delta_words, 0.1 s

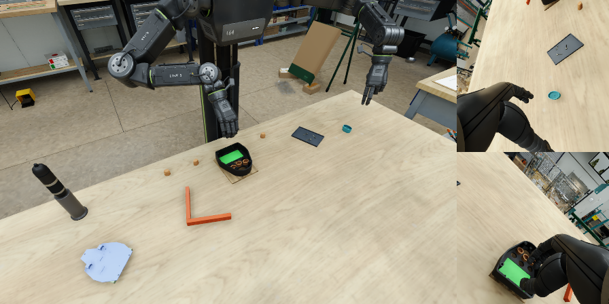R -1 503 625, 0 100 0, 52 0 -85, 24, tips 12 21 105, 18 58 105, 3 58 105, -11 58 103, -23 59 92. L 544 460 801, 23 94 24, 38 -31 87, 81, tips 13 11 103, 20 -89 104, 6 -90 105, -8 -33 56, -18 -33 50. Base. Camera 617, -1 70 72, 100 1 0

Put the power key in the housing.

R right 0 close 1t500500500i500500500l500499500 L left 7 down 14 near 24 tipnear 1 cw 17 tipleft 7t500500500r500500500l499500501 B500500500
